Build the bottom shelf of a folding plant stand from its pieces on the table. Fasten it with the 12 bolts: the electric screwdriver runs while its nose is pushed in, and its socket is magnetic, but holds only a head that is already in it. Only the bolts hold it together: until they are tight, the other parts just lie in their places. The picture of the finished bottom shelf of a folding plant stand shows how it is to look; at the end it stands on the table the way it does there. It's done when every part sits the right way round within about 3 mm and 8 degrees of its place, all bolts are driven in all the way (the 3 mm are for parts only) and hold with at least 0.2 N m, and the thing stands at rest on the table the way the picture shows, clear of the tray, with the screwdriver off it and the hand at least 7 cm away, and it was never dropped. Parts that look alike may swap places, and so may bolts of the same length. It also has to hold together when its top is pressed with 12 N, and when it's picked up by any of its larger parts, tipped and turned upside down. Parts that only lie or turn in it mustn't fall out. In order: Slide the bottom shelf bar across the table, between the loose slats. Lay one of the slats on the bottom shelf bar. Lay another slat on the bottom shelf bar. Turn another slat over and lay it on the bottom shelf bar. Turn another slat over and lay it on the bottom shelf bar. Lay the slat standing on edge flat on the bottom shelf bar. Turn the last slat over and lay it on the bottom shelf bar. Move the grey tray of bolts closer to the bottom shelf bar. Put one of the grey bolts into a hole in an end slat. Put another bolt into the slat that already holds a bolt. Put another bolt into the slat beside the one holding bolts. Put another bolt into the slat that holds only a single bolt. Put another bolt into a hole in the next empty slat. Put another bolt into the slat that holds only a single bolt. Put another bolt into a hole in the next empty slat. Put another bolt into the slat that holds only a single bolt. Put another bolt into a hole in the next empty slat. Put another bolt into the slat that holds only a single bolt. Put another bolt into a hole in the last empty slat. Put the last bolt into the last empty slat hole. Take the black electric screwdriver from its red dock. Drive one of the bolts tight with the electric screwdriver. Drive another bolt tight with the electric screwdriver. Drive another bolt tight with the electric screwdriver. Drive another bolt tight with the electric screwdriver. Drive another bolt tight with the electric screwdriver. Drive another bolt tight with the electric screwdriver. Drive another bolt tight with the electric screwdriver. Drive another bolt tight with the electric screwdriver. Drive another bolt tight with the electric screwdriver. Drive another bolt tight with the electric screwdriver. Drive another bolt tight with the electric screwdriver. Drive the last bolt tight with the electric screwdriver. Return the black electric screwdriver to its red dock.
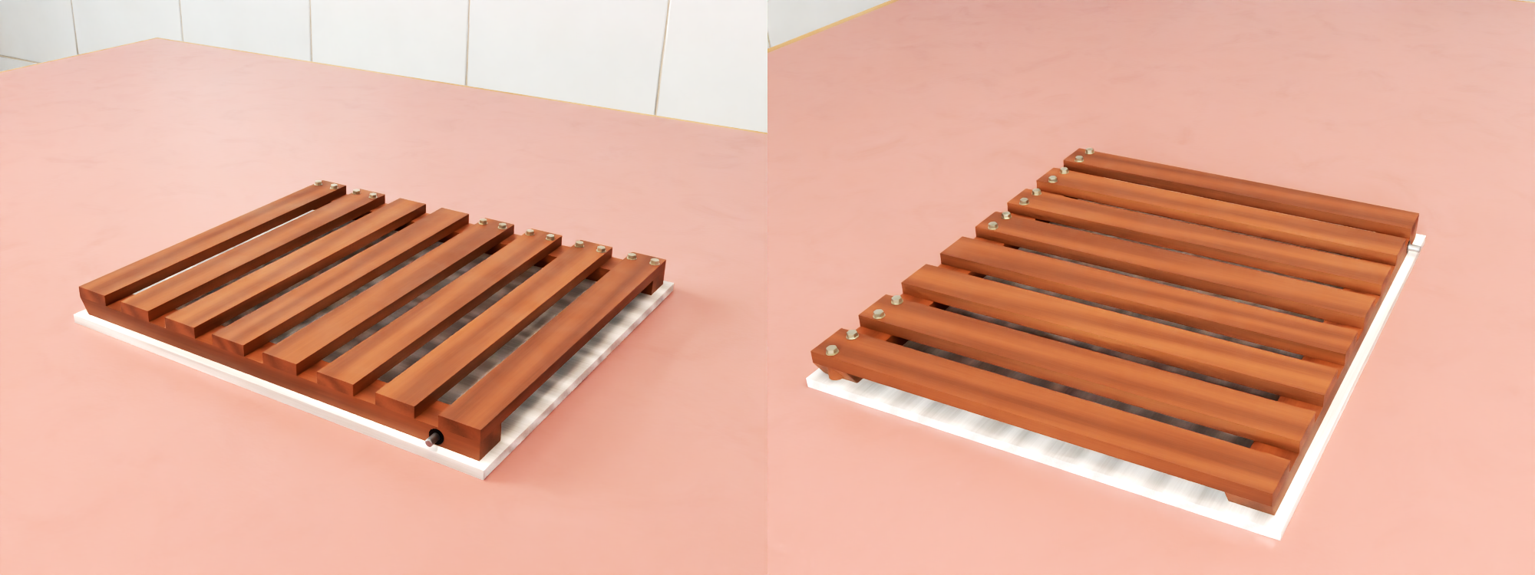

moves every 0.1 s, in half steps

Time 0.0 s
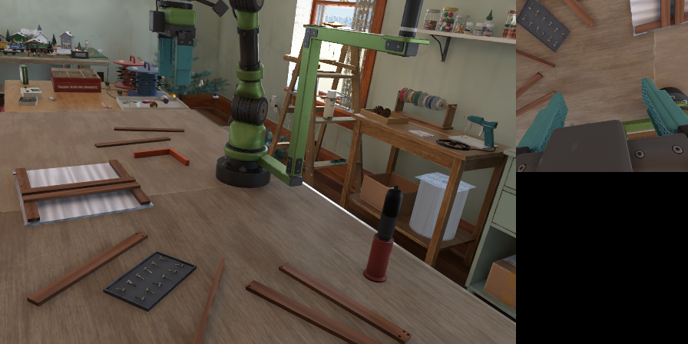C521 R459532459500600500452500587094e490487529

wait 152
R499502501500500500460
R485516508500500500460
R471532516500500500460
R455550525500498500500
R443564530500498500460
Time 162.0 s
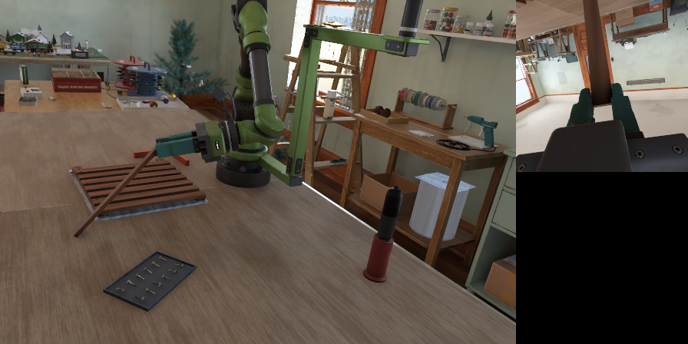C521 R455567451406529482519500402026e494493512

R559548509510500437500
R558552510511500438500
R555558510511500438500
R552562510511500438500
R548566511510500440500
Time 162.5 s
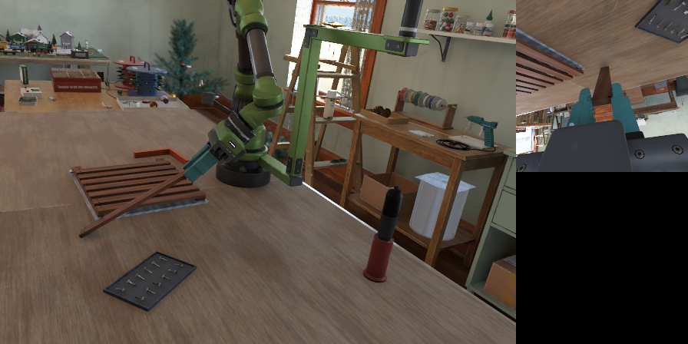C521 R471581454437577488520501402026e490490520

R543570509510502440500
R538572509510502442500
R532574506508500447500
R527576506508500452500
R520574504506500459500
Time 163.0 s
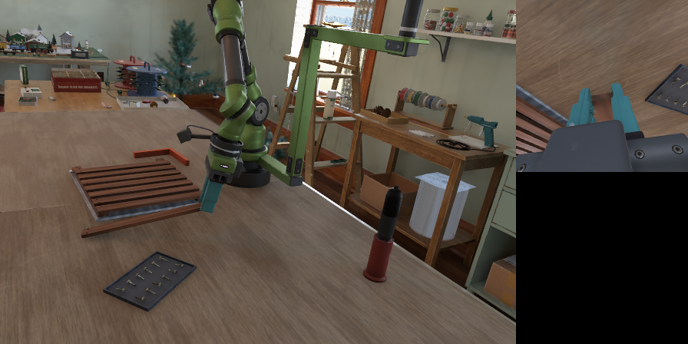C521 R480601456482598496519500402025e478494516

R513568502506500471500
R507558502504500480500
R504544502502500487500
R501530501502500493500
R501514501
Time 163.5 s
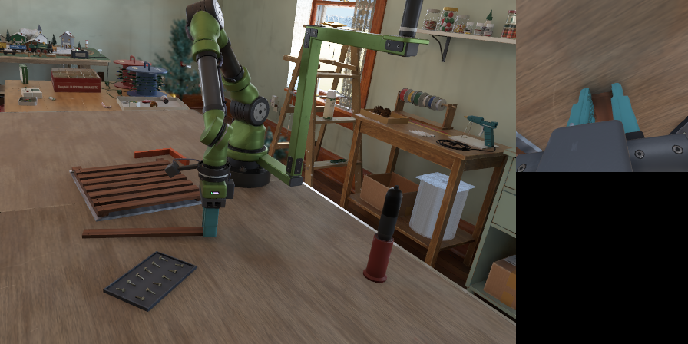C521 R483615456500600500519500402026e467502509

hold
hold
R500500500
hold
R500500500500500500515
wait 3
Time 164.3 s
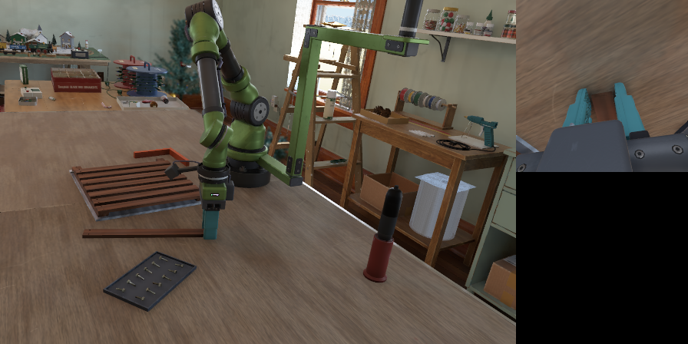C521 R483615456500600500519500402039e467502509

hold
hold
R497498500
R487488498
R476480495
R462484491
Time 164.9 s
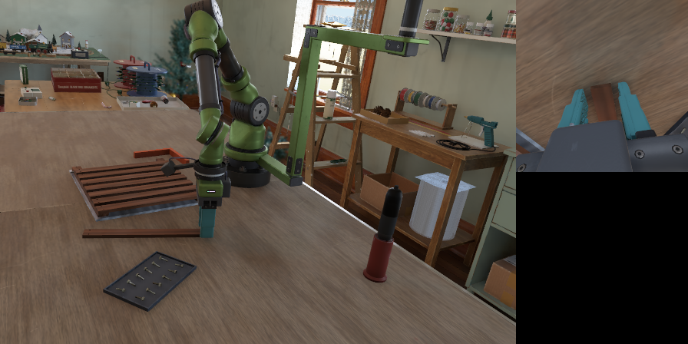C521 R480613456500600500519500402040e467502510

R457492491
R461496492
R472498496
R486500496
hold
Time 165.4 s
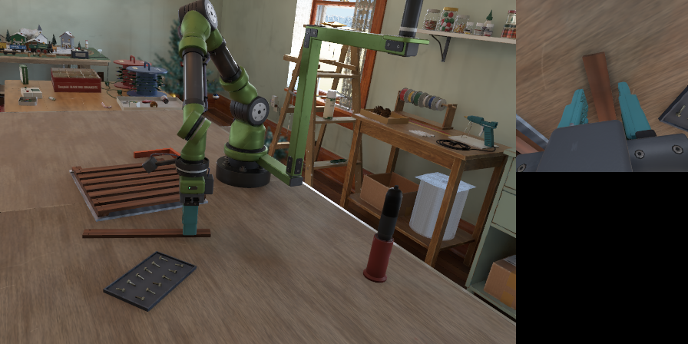C521 R471611454500600500520500402040e463503512

hold
hold
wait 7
R503504503
R504508504
R503512503
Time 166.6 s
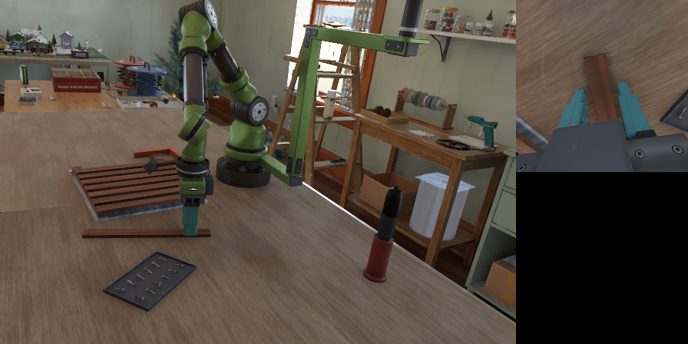C521 R472612454500600500519500402040e463503511

R501512501
R501510501
R500508500
hold
R501502499500500500460
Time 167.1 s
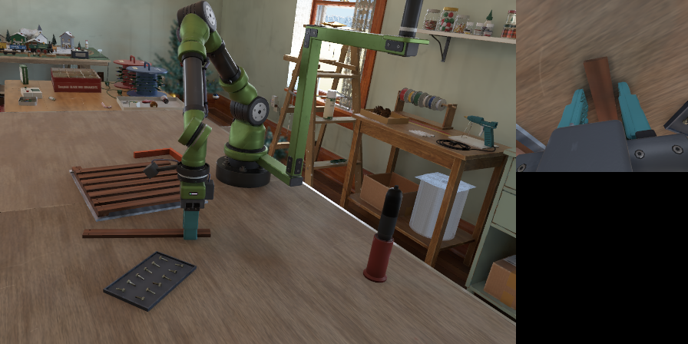C521 R472615454500600500519500402040e463504510

hold
hold
hold
hold
hold
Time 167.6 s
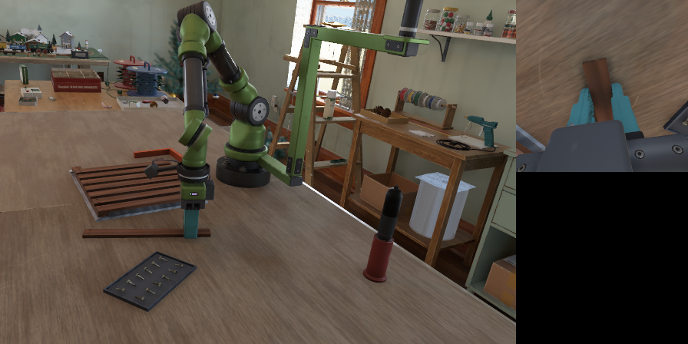C521 R472615454500600500519500402025e463504510

hold
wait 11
R500490500
R499466501
R489450502500512500500
R470446508500534500500
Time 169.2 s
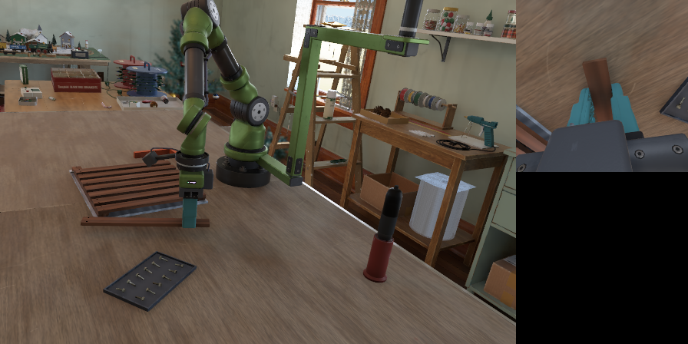C521 R470607455500600500512500401025e464501514

R457456515500552500500
R451474517500560500500
R448488517500562500500
R447496519500562500500
R447498519501562501500
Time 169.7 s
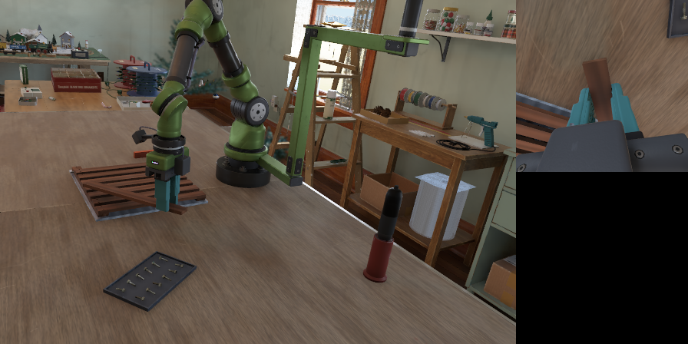C521 R457602459500600500457500410025e466497520

R448498517501562501500
R450498516500562500500
R450500519500562500500
R451500520501562501500
R452498522501564501500
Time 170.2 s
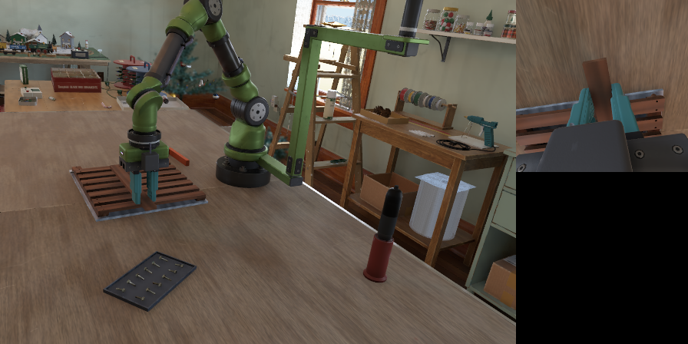C521 R443602464500600501414500450025e465497521

R454498523500564500500
R453500526500562500500
R455500528500562500500
R456500529500562500500
R457500531501562501500
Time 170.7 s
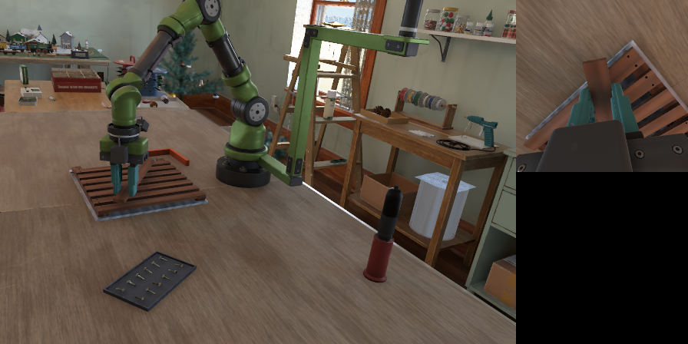C521 R430602471501600500400500507025e464497523

R457500531501562501500
R459500532500562500500
R463500536500562500500
R464500538500562500500
R466498539500562500500
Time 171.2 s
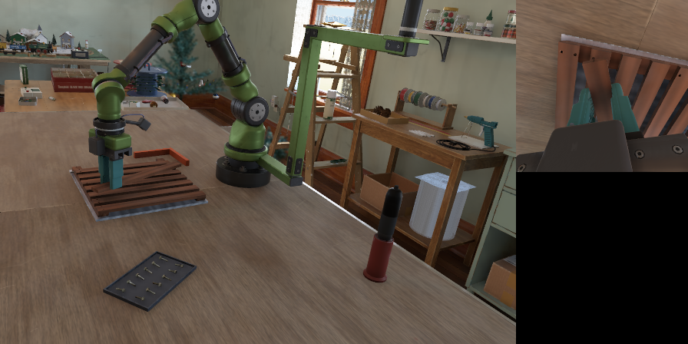C521 R420602481501600500422500562025e463497524

R467498541500562500500
R467498541501562501500
R468498542501562501500
R472498544500562500500
R475498547500562500500
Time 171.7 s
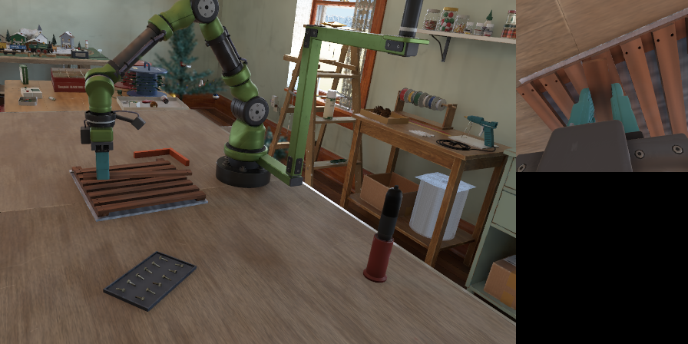C521 R411601492500600500470500595025e462497526

R479498546500562500500
R482498546500562500500
R487500545500562500500
R491500546500564500500
R494498546500562500500
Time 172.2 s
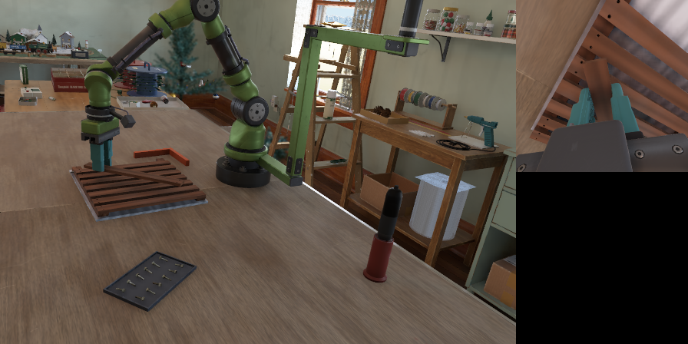C521 R407601503500600500524500597025e463496528

R498498545500562500500
R501500545500562500500
R503500545501562499500
R508498544501562499500
R511498544500562500500
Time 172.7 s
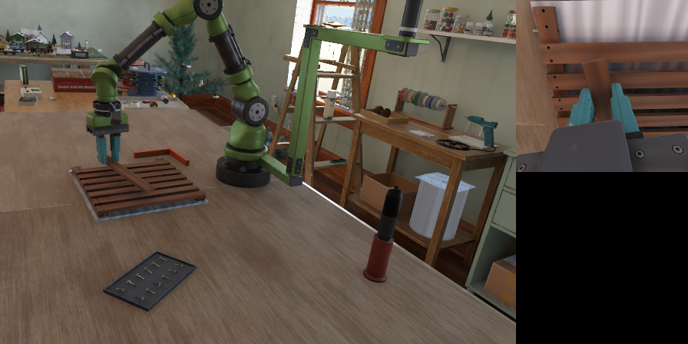C521 R408601517501600500578500563025e465494530

R515498546500562500500
R518498546500564500500
R520498546500564500500
R526500547500562500500
R528500545500562500500
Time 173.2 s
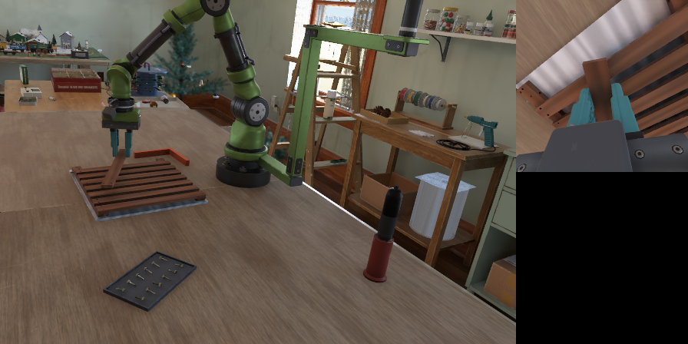C521 R413600530500600499600500508025e470491533

R528500545501562499500
R529498547501562499500
R529498547500562500500
R529500547500562500500
R529502547500562500500
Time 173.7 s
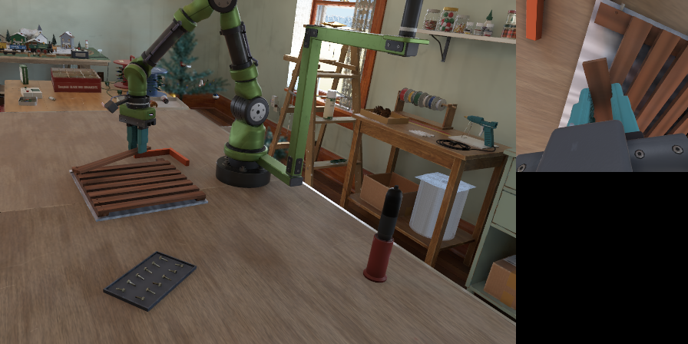C521 R421600543500600500587500451025e475488536

R528504545500562500500
R528510542500560500500
R525516539500554500500
R518526532500540500500
R509534516500520500500
